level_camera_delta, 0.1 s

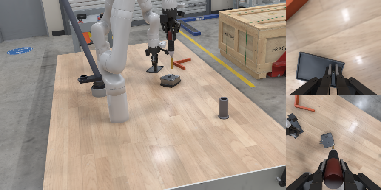R 109 460 1736, 0 100 0, 64 0 -77, 33. L 18 725 1999, 0 100 0, -17 0 -98, 7. Camera 753, -4 41 91, 100 9 0

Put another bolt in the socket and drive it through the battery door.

R500499500500500500491 L500500500500500500497
